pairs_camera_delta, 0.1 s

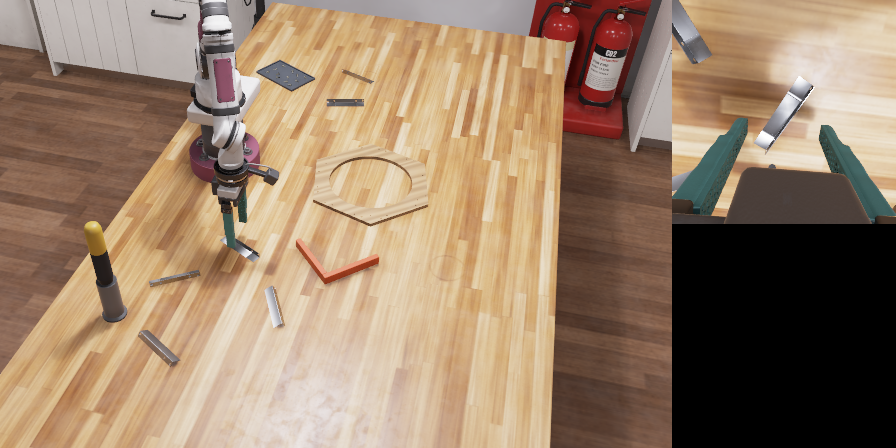R -210 11 1567, -2 75 66, 21 -65 73, 70. Camera 1107, 2 -75 -66

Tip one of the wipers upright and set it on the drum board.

position x=+0 y=+3 z=+0 rotation rx=-0.1 ry=+1.9 rz=+1.7 grip=-40
